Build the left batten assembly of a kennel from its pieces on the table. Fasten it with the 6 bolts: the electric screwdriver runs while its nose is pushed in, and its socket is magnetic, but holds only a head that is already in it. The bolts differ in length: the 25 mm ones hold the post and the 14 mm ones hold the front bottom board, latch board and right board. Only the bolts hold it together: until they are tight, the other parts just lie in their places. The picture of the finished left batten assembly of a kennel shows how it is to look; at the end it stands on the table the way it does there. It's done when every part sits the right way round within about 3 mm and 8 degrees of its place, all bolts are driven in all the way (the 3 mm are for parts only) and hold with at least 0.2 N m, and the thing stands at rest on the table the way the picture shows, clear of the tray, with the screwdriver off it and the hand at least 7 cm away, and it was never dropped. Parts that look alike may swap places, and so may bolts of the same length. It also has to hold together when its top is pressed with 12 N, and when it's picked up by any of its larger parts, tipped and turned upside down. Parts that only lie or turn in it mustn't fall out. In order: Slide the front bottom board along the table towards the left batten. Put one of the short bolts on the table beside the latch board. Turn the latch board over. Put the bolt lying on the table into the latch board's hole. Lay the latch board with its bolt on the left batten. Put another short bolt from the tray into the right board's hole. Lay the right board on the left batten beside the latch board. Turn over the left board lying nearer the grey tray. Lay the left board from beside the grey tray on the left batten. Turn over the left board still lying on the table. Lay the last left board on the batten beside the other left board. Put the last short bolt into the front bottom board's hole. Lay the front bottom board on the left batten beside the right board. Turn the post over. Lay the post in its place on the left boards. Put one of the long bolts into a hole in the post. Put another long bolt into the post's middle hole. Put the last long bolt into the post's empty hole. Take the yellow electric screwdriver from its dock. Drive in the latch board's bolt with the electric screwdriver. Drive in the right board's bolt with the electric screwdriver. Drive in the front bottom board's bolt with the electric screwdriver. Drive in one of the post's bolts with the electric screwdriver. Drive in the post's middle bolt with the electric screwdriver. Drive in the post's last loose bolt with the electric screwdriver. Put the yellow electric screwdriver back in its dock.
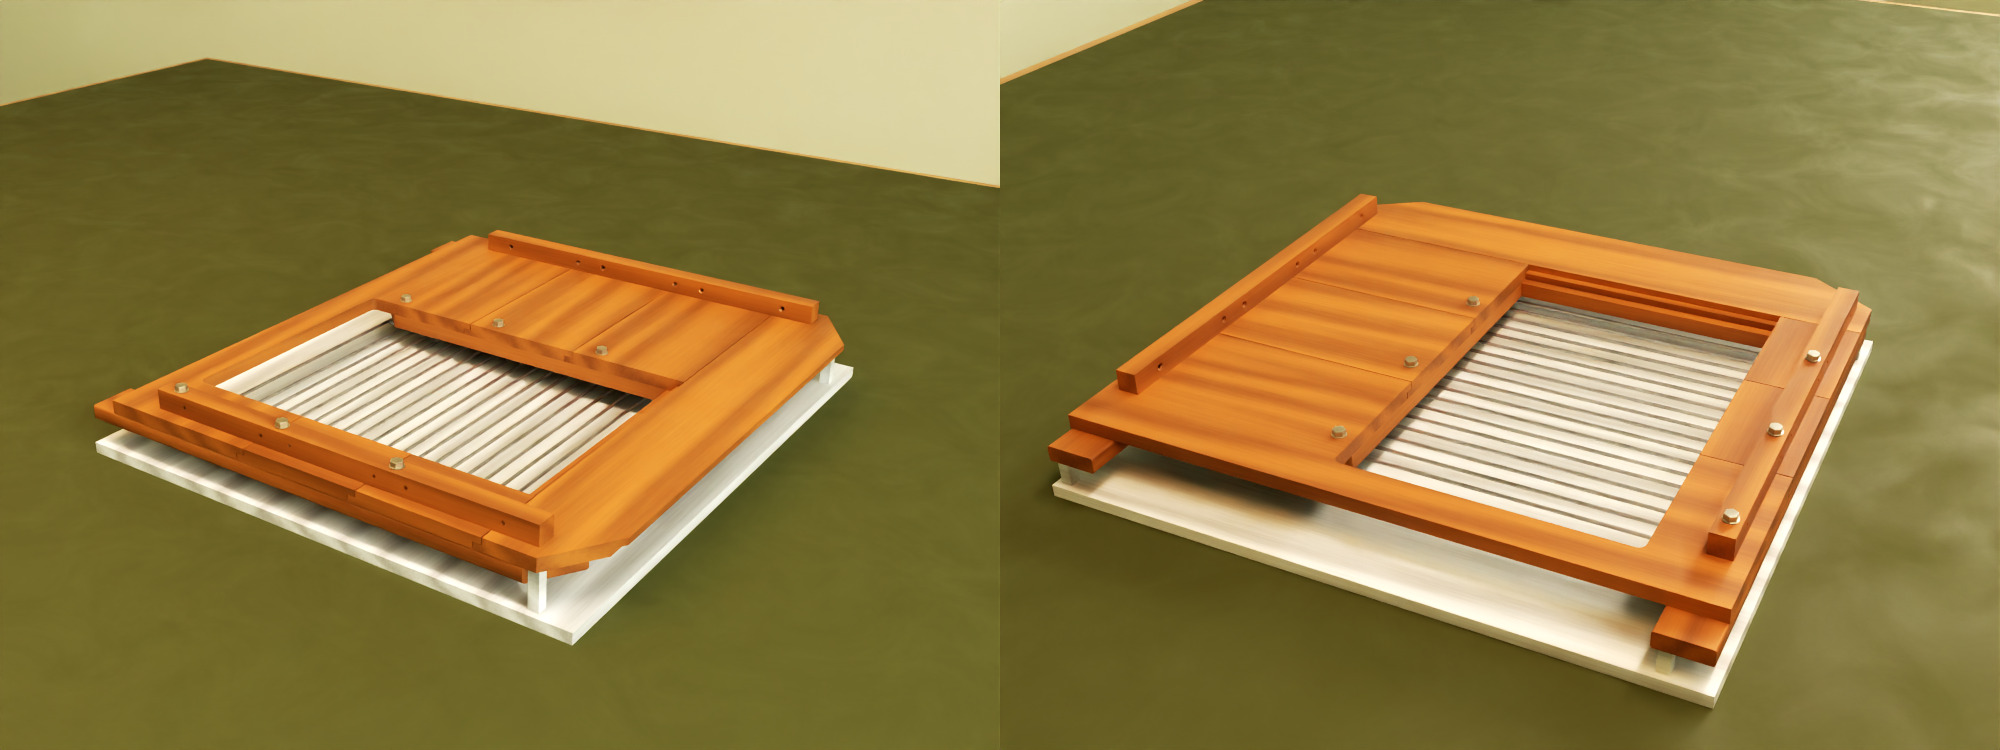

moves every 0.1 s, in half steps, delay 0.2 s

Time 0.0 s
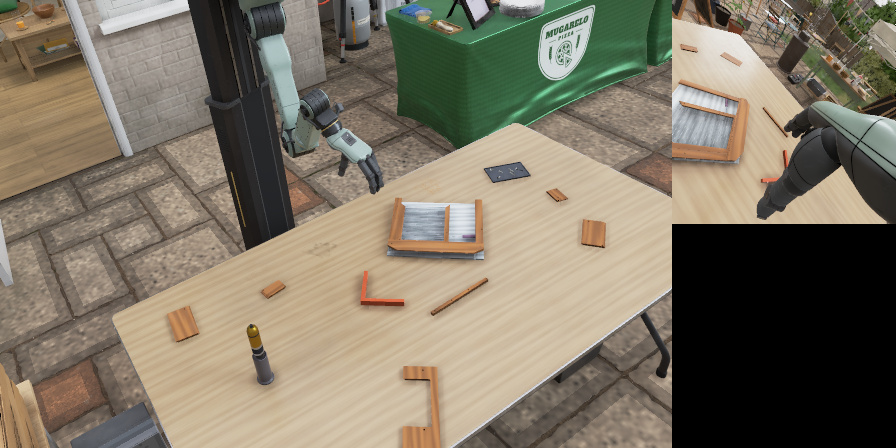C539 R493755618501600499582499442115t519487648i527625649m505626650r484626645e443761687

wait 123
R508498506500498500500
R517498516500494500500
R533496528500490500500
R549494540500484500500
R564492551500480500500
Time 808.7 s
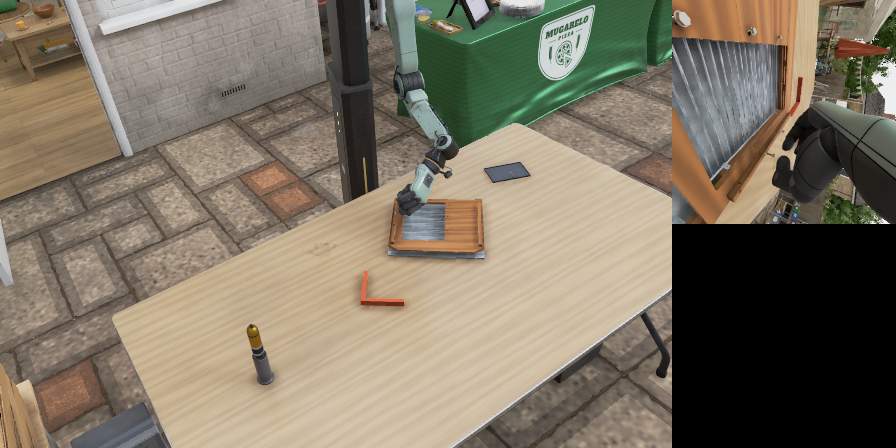C539 R524814655420560505500508400003t522541629i524572631m508553589r486549580e543755762

R508490506494484471500
R505494503497490480500
R502498499499496488500
hold
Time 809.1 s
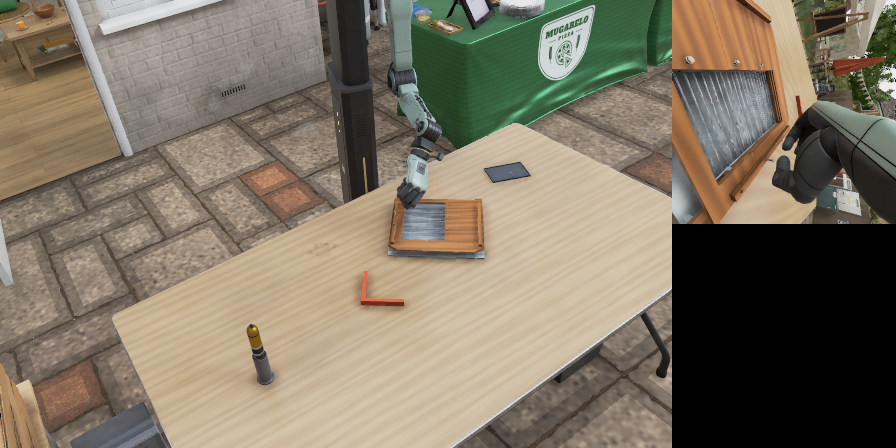C539 R527811656438578493514502401003t522541629i524572631m508553589r486549580e539756774

R500500500
hold
hold
hold
hold
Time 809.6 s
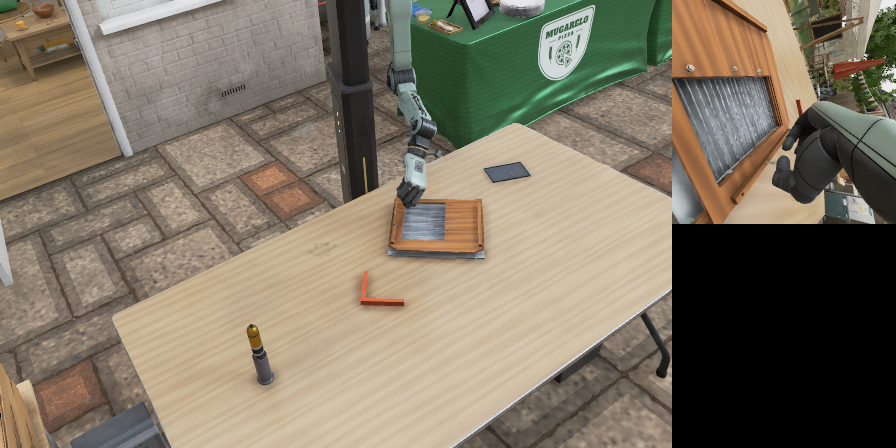C539 R527811656444582490517500402003t522541629i524572631m508553589r486549580e539756776

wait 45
Rt500502500i500499500
R489502499500500494500
R474508497503500482500t501505498i501497498m500500499r500500498
R457514493505500472500t501508496i501493496m500500496r500500496
R443520491503500466500t502512494i502489494
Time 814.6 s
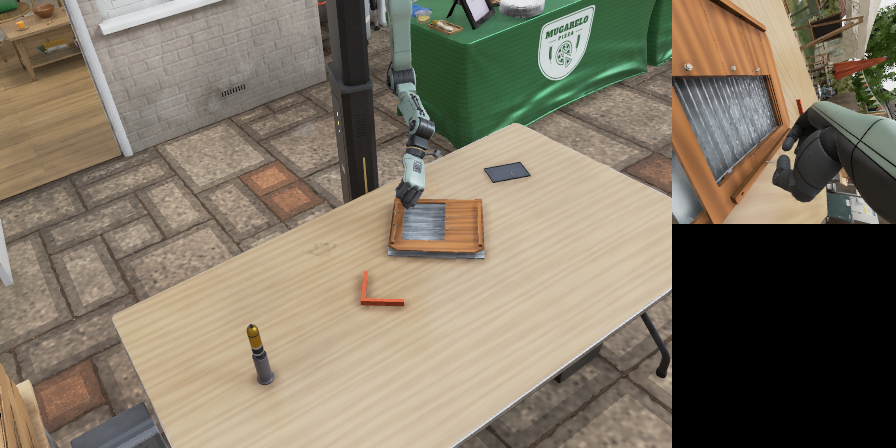C539 R526812656447584491517500402001t522542629i524571631m508553589r486549580e539756776

R448524494503500472500t502513494i502488495m500500496r500500497
R465524495m500500496r500500497
R487520497499500496500t501511495i502491496m500500496r500500497
R502514501t501512494i502490495m500500496r500501497
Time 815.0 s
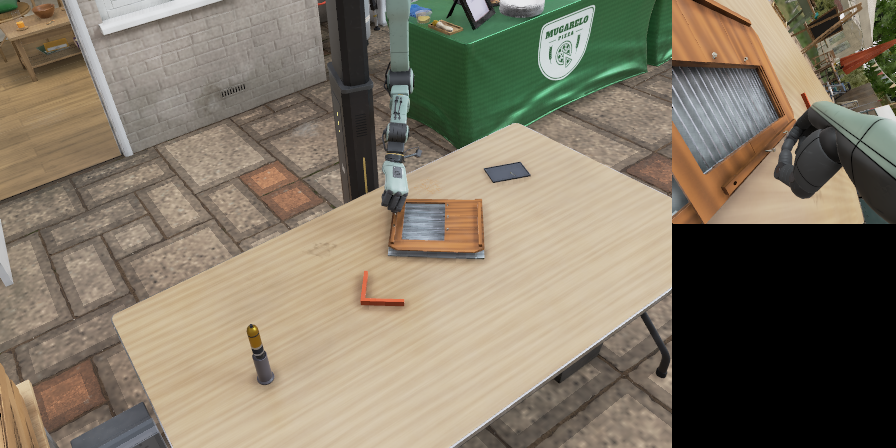C539 R516816654466594493517499402000t523550626i525564627m508553584r486549575e537756772

R509508504m500500496r500501497
R511504503t501512494i500489495m500500497r500501497
R509498502m500500497r500501497
R508494500t502511494i500490495m500501497r500501497
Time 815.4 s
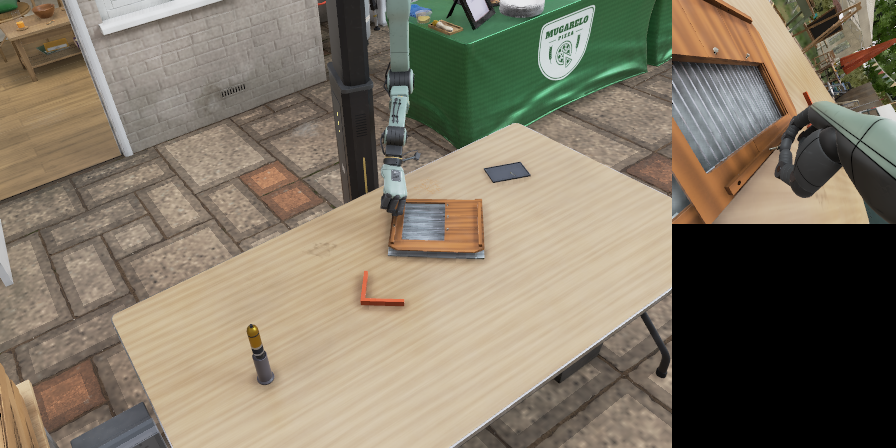C539 R516819654467594493517499402000t523551626i528563628m508553580r486550572e537756772

R506488500501500502500t503512494i501489494r500501498
R504480501
R518474503499500511500t503510495i501491495m500500501r500500501
R537474506497500528500t502504498i500496498m500499506r500498505
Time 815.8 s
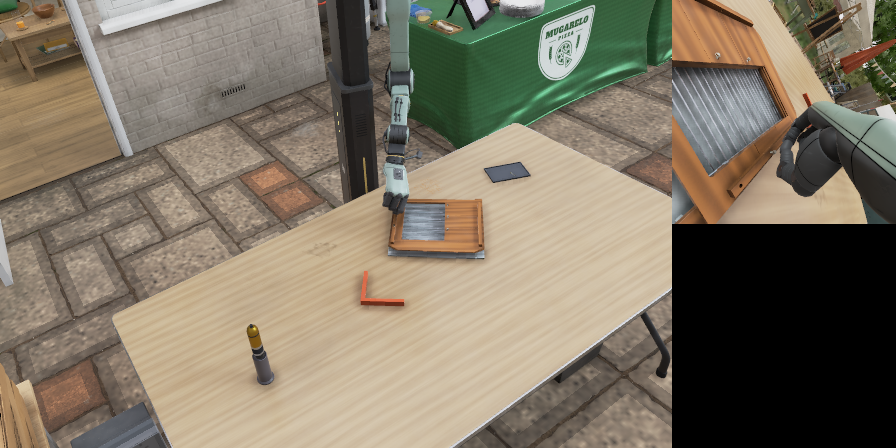C539 R518817655466594493517499402000t521553627i527561628m508554576r486551568e537756772

R548480507495500535500t502495501i499504501m500497510r500498509
R543486507496500530500t502489502i499509502r500498510
R528490503497500519500m500500507
R511496501i499505501m500502504
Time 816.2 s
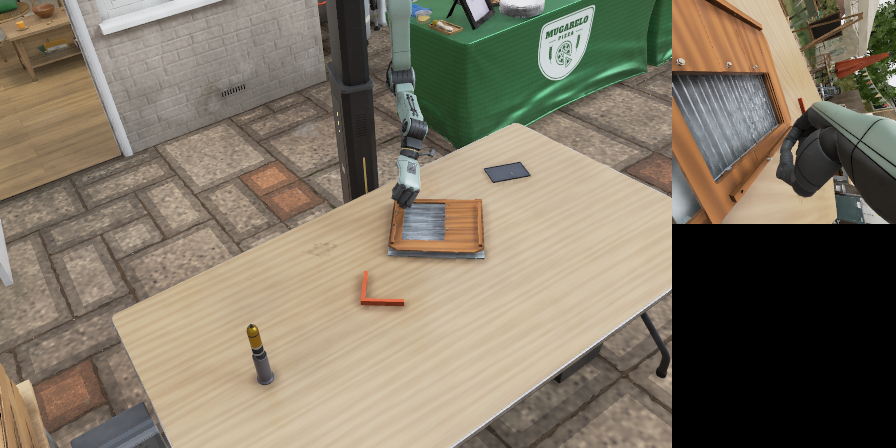C539 R525812656448585491518500402000t521550628i526563629m508551584r486549575e538756775

Rt500498500m500501502
R500500500m500500502
hold
hold
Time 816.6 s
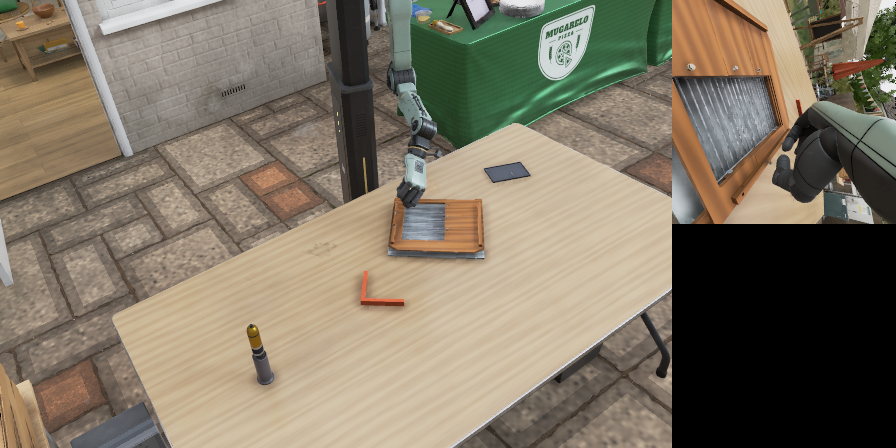C539 R527811656443582490517500402000t522542629i524571631m508552589r486548579e539756776

hold
hold
hold
hold
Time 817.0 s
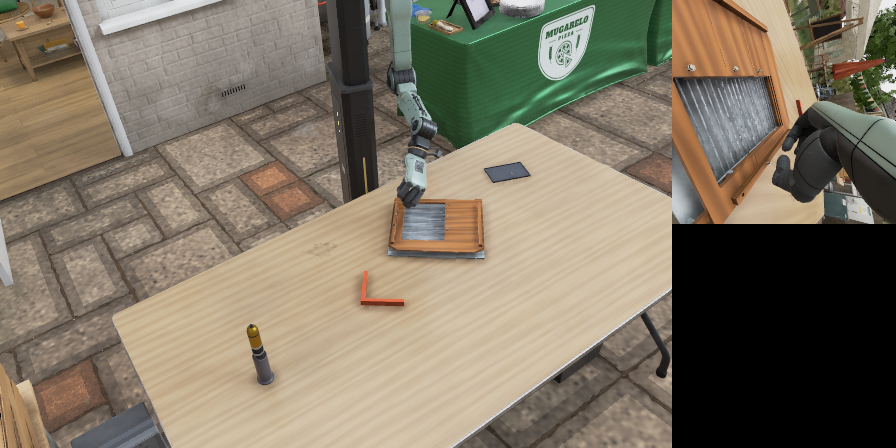C539 R528811656444582490518500402001t522542629i524571631m508552590r486548579e539756776

hold
hold
hold
hold
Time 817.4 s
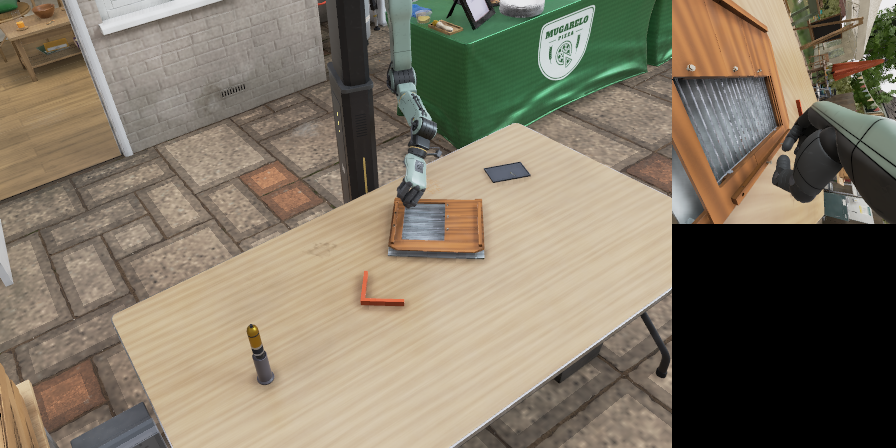C539 R528811656444582490518500402001t522542629i524571631m508552590r486548579e539756776

hold
hold
hold
hold
